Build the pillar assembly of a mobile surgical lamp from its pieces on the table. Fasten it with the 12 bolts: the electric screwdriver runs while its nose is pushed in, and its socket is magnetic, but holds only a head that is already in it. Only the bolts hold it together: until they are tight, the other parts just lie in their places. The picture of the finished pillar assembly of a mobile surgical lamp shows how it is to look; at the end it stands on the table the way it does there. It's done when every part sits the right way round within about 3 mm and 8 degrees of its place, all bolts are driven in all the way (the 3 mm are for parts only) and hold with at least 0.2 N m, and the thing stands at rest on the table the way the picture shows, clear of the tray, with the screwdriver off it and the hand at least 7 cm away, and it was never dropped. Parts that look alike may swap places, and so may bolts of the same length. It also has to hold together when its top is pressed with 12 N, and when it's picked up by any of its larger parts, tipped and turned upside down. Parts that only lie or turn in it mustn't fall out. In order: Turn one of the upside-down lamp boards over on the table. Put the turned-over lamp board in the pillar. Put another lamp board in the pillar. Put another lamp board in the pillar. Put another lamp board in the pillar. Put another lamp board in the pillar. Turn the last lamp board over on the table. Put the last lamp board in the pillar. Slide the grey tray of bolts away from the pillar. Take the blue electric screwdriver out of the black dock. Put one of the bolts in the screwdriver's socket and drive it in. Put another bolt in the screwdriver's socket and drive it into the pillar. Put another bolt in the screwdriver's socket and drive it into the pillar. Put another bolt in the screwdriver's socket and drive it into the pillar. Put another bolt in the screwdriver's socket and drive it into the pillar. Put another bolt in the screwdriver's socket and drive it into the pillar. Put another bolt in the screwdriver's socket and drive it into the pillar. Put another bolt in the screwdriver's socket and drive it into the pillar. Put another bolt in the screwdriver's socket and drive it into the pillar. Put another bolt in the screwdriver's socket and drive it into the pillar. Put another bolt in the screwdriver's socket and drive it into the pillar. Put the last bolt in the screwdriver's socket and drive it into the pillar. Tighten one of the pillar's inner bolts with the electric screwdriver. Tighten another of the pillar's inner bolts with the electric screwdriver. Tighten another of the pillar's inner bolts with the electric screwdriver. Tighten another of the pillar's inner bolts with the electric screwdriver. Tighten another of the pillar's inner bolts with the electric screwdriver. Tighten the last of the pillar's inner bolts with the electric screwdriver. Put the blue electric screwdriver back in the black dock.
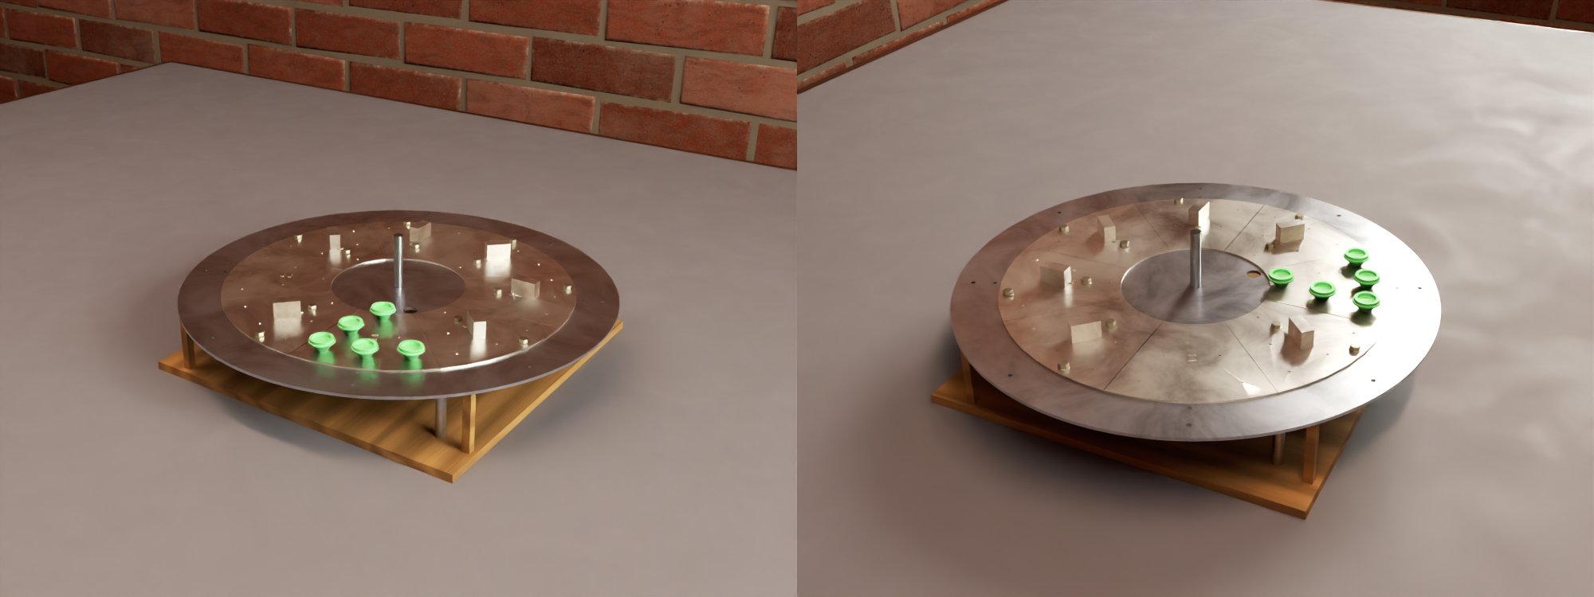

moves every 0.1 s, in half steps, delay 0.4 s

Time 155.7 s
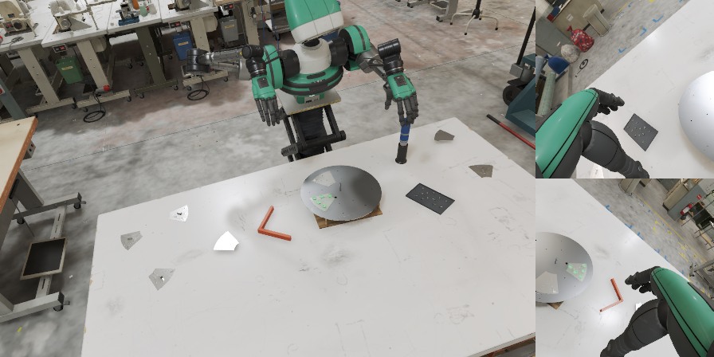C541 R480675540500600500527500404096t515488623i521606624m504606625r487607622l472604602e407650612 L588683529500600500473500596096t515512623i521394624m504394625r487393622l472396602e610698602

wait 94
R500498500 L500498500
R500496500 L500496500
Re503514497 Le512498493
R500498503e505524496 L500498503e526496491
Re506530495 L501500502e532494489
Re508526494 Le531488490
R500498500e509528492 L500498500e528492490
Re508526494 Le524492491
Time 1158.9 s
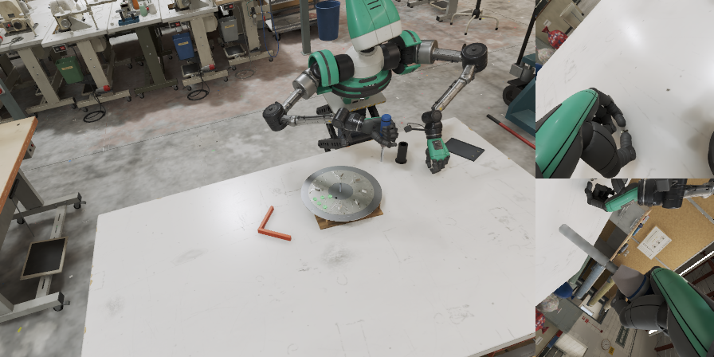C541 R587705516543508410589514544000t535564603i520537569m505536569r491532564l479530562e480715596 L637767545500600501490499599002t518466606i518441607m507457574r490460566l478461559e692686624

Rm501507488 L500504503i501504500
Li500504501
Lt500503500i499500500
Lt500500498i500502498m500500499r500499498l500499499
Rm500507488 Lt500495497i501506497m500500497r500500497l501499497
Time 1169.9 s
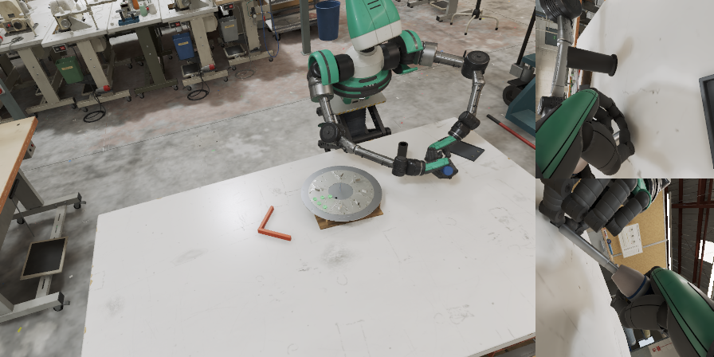C541 R649756516568559456574445539000t535564603i520537569m506536569r491531564l478530562e541737585 L642766549489585448598501480000t518460605i519448606m507456563r490457556l478458551e702702639

hold
hold
hold
Ri500507487
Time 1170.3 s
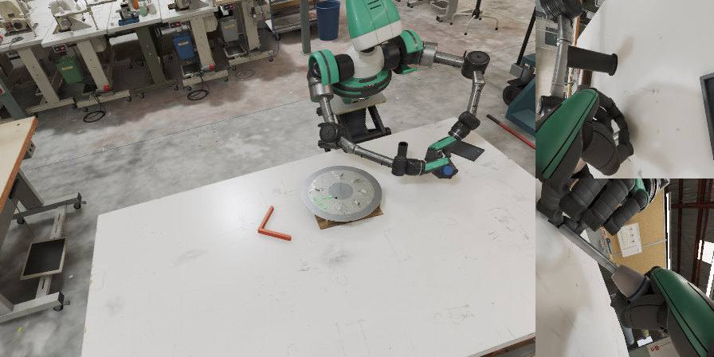C541 R648755515568559455574445539000t535564603i520537569m506536569r491531564l478530562e540737585 L642766548489585448598500480000t517460605i519448607m507456563r490457556l478458551e702702639

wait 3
Rm499507488 Lt501498500i501504498
Lt500499500i500501500
Lt500501500i500499500
Rm500507488 Lt500502500i500498500
Ri501506487 Lt500503500i500497500
L498502501t500503500i499497500
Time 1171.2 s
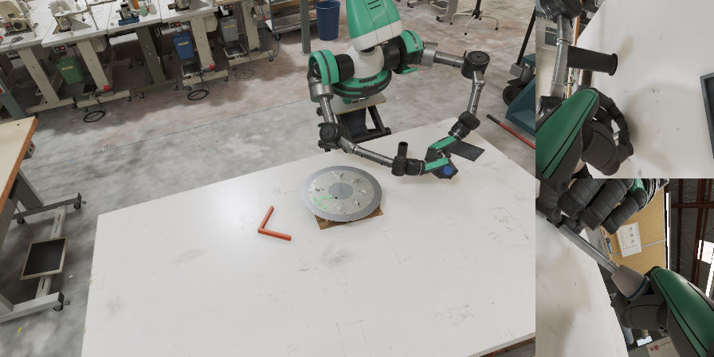C541 R648755515568558455574445539000t535564603i520537569m505536569r491531564l478530562e540736585 L642766548489585448598500480000t517460605i519448607m507456563r490457556l478458551e702702639

Li499496501
Li499496501
Li499496501
hold
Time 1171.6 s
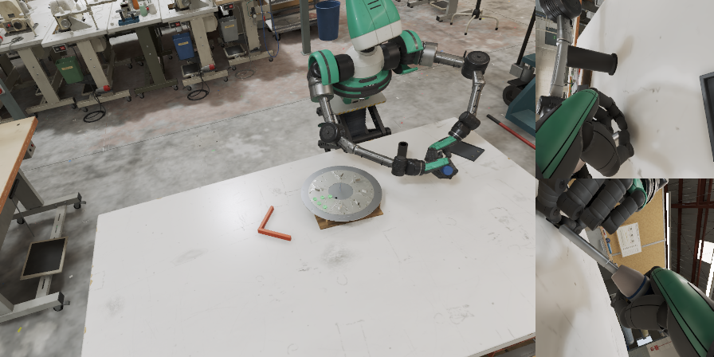C541 R648755515568559455574445539000t535564603i520537569m505536569r491531564l478530562e540736585 L642766548489585448598500480000t517463605i519446606m507456563r490457556l478458551e702702639

hold
hold
R499494496i501506487 Li499498502
R493482479
R483468464497502503500m501507488l501509487
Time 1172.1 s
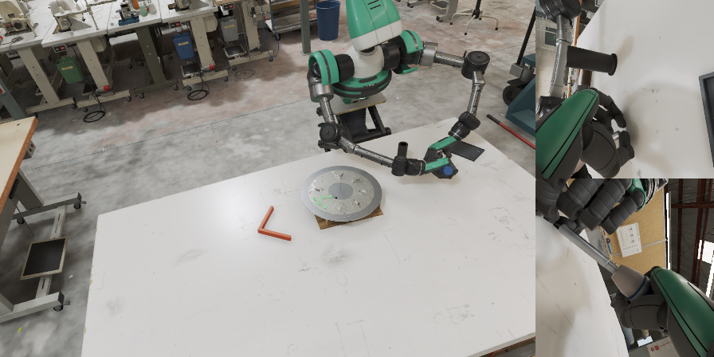C541 R648755515568559455574445539000t535564603i520537569m505536569r491531564l478530562e541736585 L642766548489585448598501480000t517464605i519443606m507456563r490457556l478458551e702702639

R463452458491504505500e478472479
R444444461488506507500 L501496502500498500500i499499502
R431436464486508509500m500507488 L507482502503492500500
R428436466482510510500e435476484 L518466506506480501500
R422436471478510511500 L536462512514464501500i500499499m500501504r500502504l500501503
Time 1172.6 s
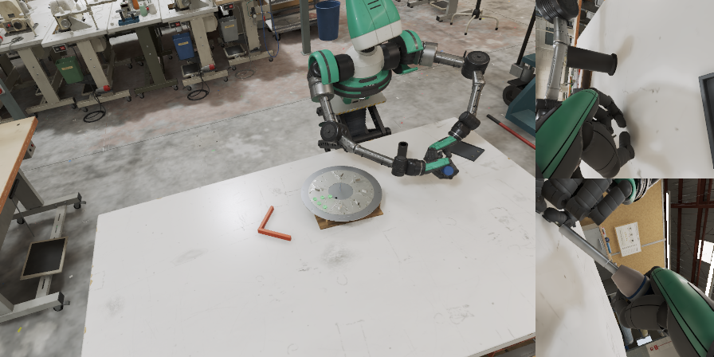C541 R646751511567558455574445539000t535564603i520537569m505536569r491531564l478530562e541734583 L642766548489585448598501480000t517464605i519443606m507456563r490457556l478458551e702702639

R418440479475512513500 L551466518518450503500t501501501m500501506r500501504
R415446488469516516500e412476503 L561470520522440505500i500499500m499500506r500502507l501502506
R411454496466516518500r499511492 L566472520524438506500m499500506l500501503
R406460502463516518500 L569472521522436508500m500500505r500501505l500500503e514468545
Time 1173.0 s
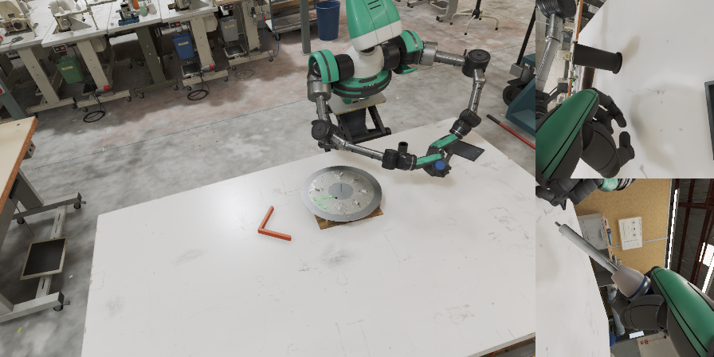C541 R633739502561556444579454540000t535564603i520537569m506536569r491531564l479530562e530729579 L644763549492586450599501487001t517464605i518441608m507455563r490457556l478458551e704700641

R404462504463518518500 L572472521520436509500r500500502l500500502
R406462500463518518500l500509487 L571470519520436512500m500500502r500500502l501501503
R407464497464518519500r499510491 L569472518520436515500
R407466494464518519500 L569472518518436516500
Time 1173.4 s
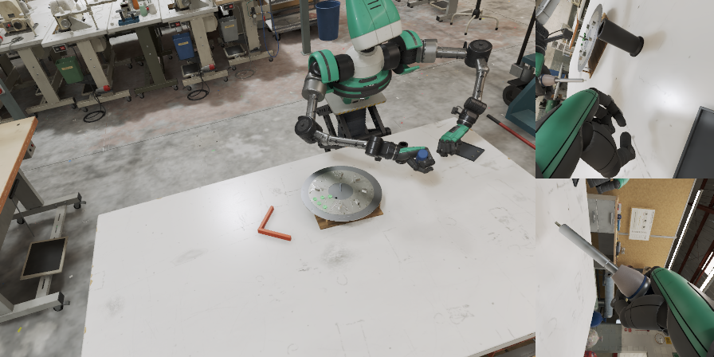C541 R614727498548547426588473540000t535564603i520537569m506536569r491532564l479530562e511724580 L658757553507593464596503528002t517465606i518440608m506456570r490460563l478460556e708693650

R408468493466518518500 L569472518517438517500
R414480490470516514500 L565472519514444517500
R427496490478512511500m499507488 L555476517511450514500
R454518491488506507500 L543482511509460511500
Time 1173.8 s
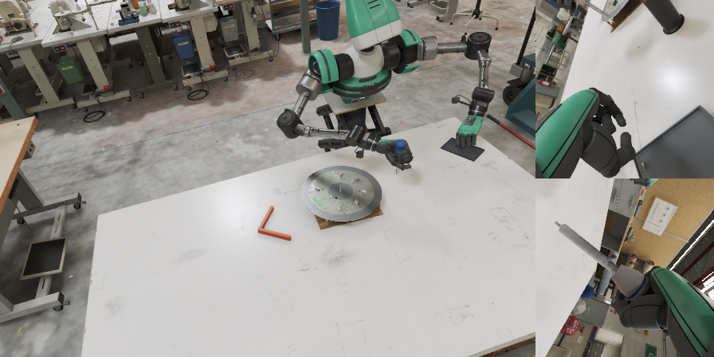C541 R590718497530526408595498531000t535564603i520537569m506536569r491532564l478530562e490717589 L675750558511598486567503574002t518465606i518440608m506457574r490460566l479461559e710689662

R478526495 L529488507506474508500
L517494504503488503500
R498504501m500507488 L504498502
hold
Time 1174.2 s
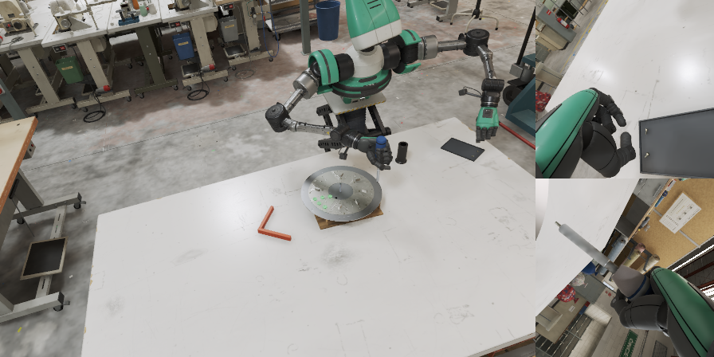C541 R574715496520510402597512521000t535564603i520537569m505536569r491532564l478530562e482715595 L687746562503600497536501593002t518465606i518440608m506457574r490460566l479461560e711688668

hold
hold
hold
hold
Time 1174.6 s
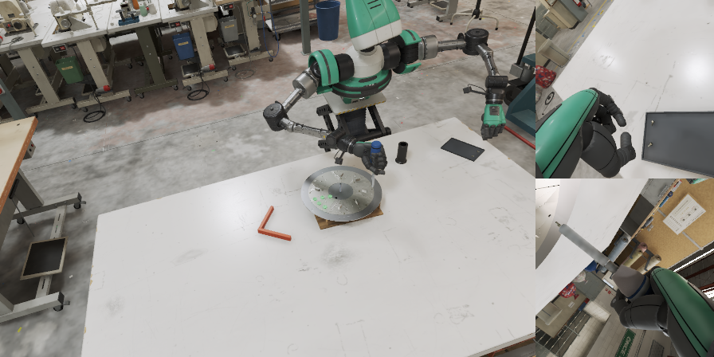C541 R571718495519508402597514520000t535564603i520537569m505536569r491532564l478530562e480715596 L691744563500600500525500597002t518465606i518440608m506457574r490460566l479461560e711689669

hold
hold
hold
hold
Ri501506486
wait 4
R498502501502500499500m501507488
R498506501
R498508501
R500504503m500507488r498510491
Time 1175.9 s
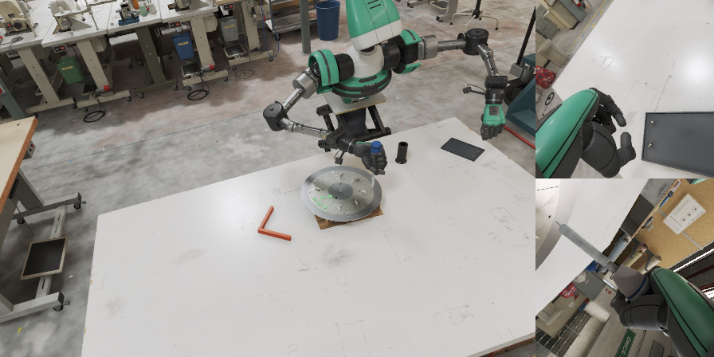C541 R571718495519508402597514520000t535564603i520537569m505536569r491531564l478530562e480715596 L691744563500600500525500597002t518465606i518440608m506457574r490460566l479461560e711688669

R498502504
hold
R500500500
hold
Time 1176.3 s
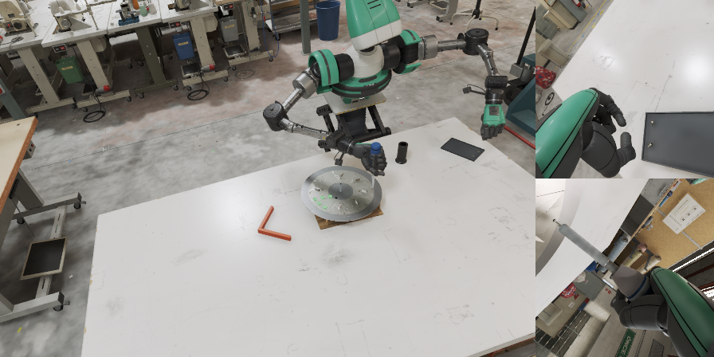C541 R571720495519508402597513520000t535564603i520537569m506536569r491531564l478530562e480715596 L690744563500600500525500597002t518465606i518440608m506457574r490460566l479461560e711688669

R502498499
R501498502
hold
R498498504
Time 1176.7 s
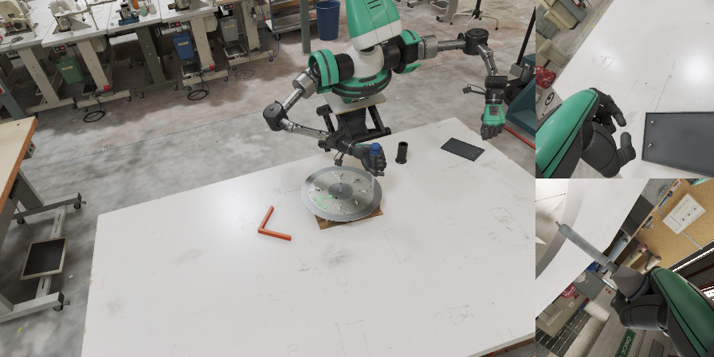C541 R571720495519508402597513520000t535564603i520537569m506536569r491531564l478530562e480715597 L690744563500600500525500597002t518465606i518440608m506457574r490460566l479461560e711688669

R498500504i501506487
hold
Rm499507488r499510492
R500498500
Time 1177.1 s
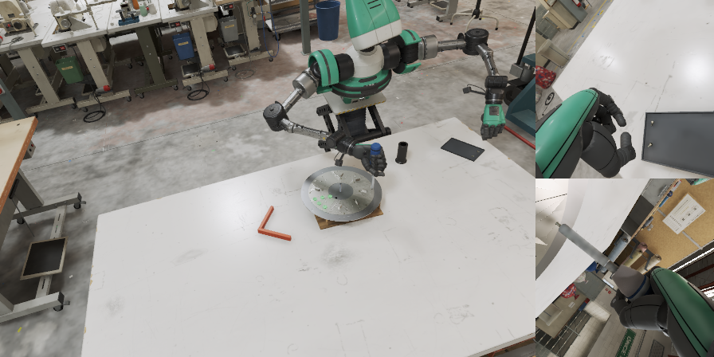C541 R571720495519508402597513520000t535564603i520537569m506536569r491531564l478530562e480715597 L691744563500600500525500597002t518465606i518440608m506457574r490460566l479461560e711688669

hold
hold
Rm500507488
hold
hold
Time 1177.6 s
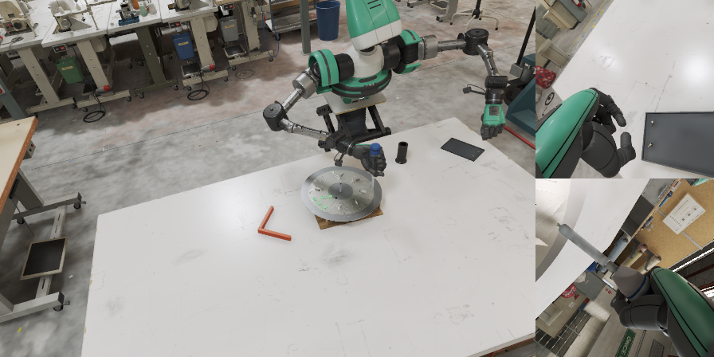C541 R571721495519508402597513520000t535564603i520537569m505536569r491531564l478530562e480715597 L691744563500600500525500597002t518465606i518440608m506457574r490460566l479461560e711688669

hold
hold
hold
R501500502
R501502502
R500502500i501507487
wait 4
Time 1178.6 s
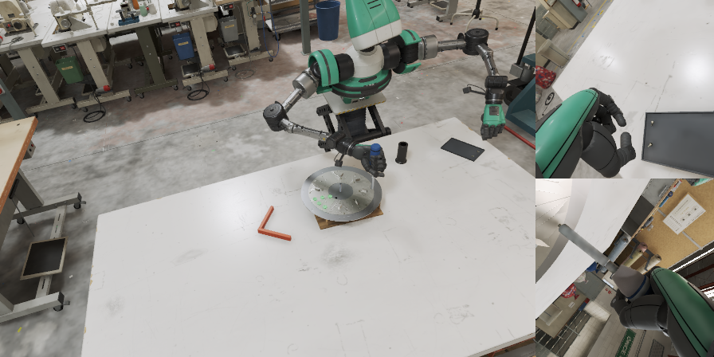C541 R571721495519508402597513520000t535564603i520537569m505536569r491531564l478530562e480716597 L691744563500600500525500597002t518465606i518440608m506457574r490460566l479461560e711688669

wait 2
Rr499510491
R500502500m501507488
R500506500
R500510500
R499512498m500507488
R499512498
R500512500
hold
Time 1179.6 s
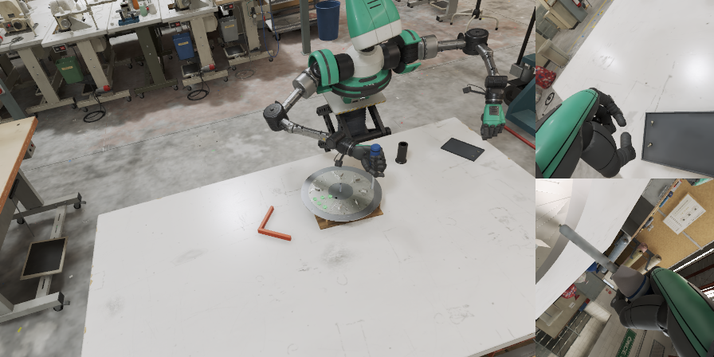C541 R571722495519508402597513520000t535564603i520537569m506536569r491531564l478530562e480715597 L691744563500600500525500597002t518465606i518440608m506457574r490460566l479461560e711688669

R502510499
hold
hold
R500510500
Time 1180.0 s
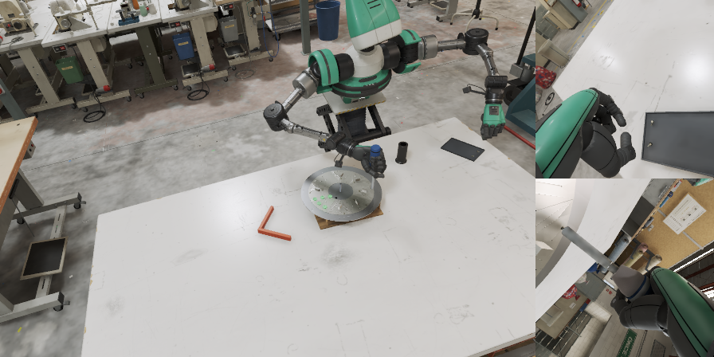C541 R571722495519509402597513520000t535564603i520537569m506536569r491531564l478530562e480716596 L691744563500600500525500597002t518465606i518440608m506457574r490460566l479461560e711688669

hold
R499510498
hold
hold
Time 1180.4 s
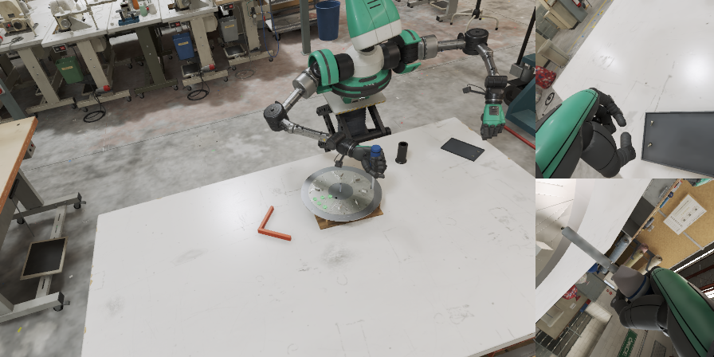C541 R571723495519509402597513520000t535564603i520537569m506536569r491531564l478530562e480716596 L690744563500600500525500597002t518465606i518440608m506457574r490460566l479461560e711688669

R500510500
hold
R500510500
hold
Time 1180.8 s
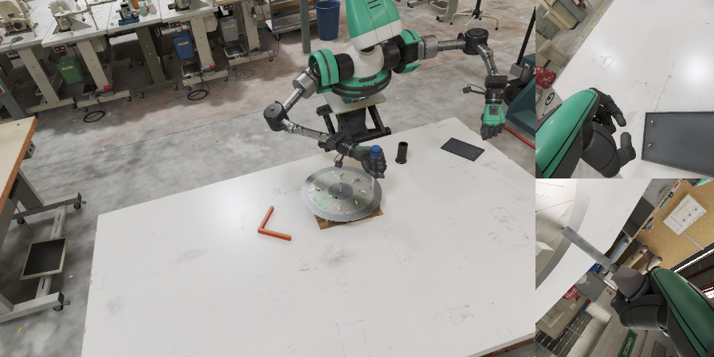C541 R571723495519509402597513520000t535564603i520537569m506536569r491531564l478530562e480715596 L691744563500600500525500597002t518465606i518440608m506457574r490460566l479461560e711688669

hold
R500510500
Rm499507488
Rr499511492
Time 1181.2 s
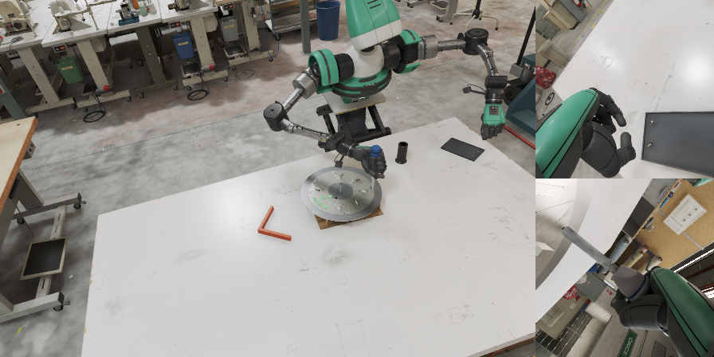C541 R571723495519509402597513520000t535564603i520537569m506536569r491531564l478530562e480716596 L691744563500600500525500597002t518465606i518440608m506457574r490460566l479461560e711688669

R500510500
Rm500507488
hold
R499510498
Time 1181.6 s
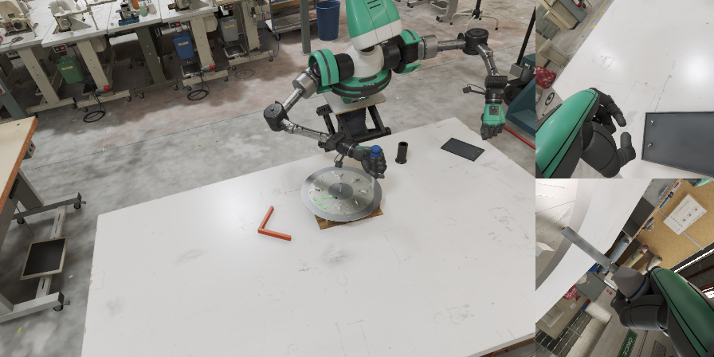C541 R571723495519509402597513520000t535564603i520537569m505536569r491531564l478530562e480716596 L691744563500600500525500597002t518465606i518440608m506457574r490460566l479461560e711688669

hold
R500510500
R500510500
Rr499510491
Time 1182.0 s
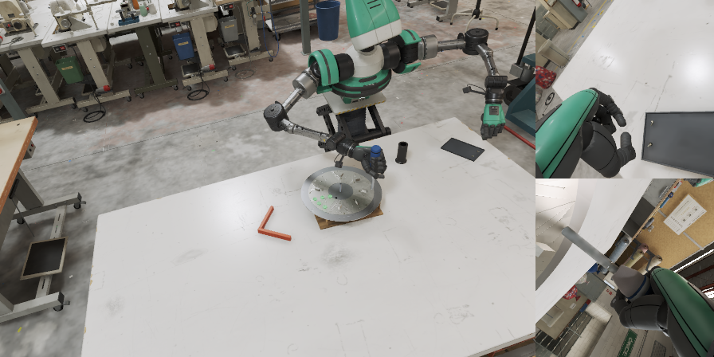C541 R571723495519509402597513520000t535564603i520537569m505536569r491532564l478530562e480716596 L691744563500600500525500597002t518465606i518440608m506457574r490460566l479461560e711688669

hold
hold
Rm501507488
hold
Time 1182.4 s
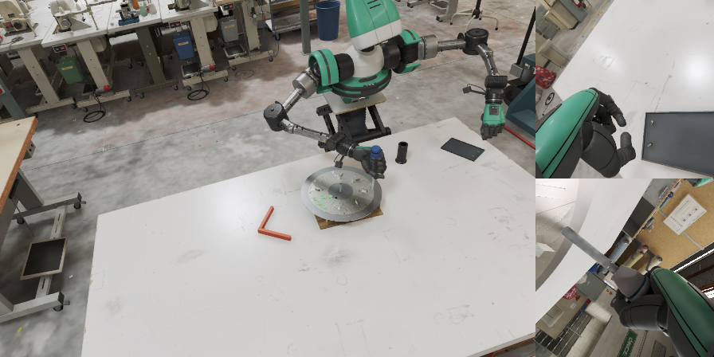C541 R571723495519509402597513520000t535564603i520537569m505536569r491532564l478530562e480716596 L691744563500600500525500597002t518465606i518440608m506457574r490460566l479461560e711688669

L500500500
hold
Rm500507488
hold
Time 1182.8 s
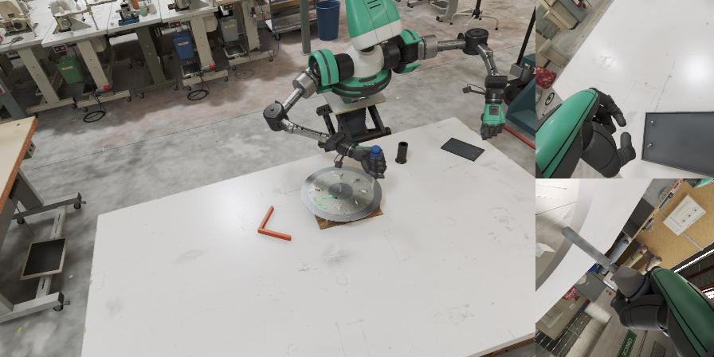C541 R571723495519509402597513520000t535564603i520537569m506536569r491532564l478530562e480715596 L690744563500600500525500597002t518465606i518440608m506457574r490460566l479461560e711688669

R503508500497502503500
R515502503496502514500
R525500505493500526500
R532502507493500532500
